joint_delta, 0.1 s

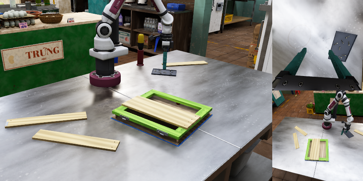R joints -56 25 122 -15 39 9, 192 270 88, 3 -3 -100, -65 76 -4, 76. Camera 1113 -875 559, -65 65 -40, 70 71 2

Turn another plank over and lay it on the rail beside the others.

R421530456517516517500
